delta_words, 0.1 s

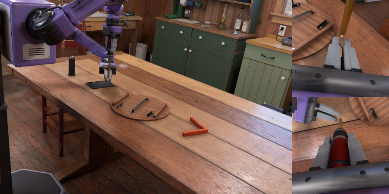R -139 372 1485, 0 100 0, 69 0 -72, 31. L -143 546 1504, 15 32 -94, -99 0 -15, 10. Base. Camera 639, 5 38 92, 99 -12 0

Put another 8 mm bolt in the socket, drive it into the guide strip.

R up 1 close 31 L left 8 down 7 away 25 tipaway 4 cw 2 tipright 5 open 1 B500500500
